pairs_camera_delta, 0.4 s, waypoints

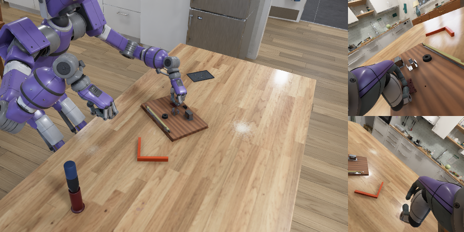R -247 9 1061, -7 79 61, 96 21 -16, 5, tips 18 32 106, 18 62 108, 7 43 74, -10 40 66. L 8 -60 1605, -14 86 50, -57 -48 67, 0, tips 18 -35 106, 19 -54 108, 7 -45 63, -10 -43 56. Base. Camera 1717, 8 -78 -62

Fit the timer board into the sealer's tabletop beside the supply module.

R: position x=+0 y=+0 z=+0 grip=+1 thumb thumb_x=+0 thumb_y=+0 thumb_z=+0 middle middle_x=+0 middle_y=+0 middle_z=+0 ring ring_x=+0 ring_y=+0 ring_z=+0 | L: position x=+0 y=+0 z=+0 grip=+7 thumb thumb_x=+0 thumb_y=+3 thumb_z=+0 index index_x=-1 index_y=-7 index_z=+0 middle middle_x=+0 middle_y=+0 middle_z=+6 ring ring_x=+0 ring_y=+3 ring_z=+6 | base forward=+0 left=+0 turn_left=+0.0
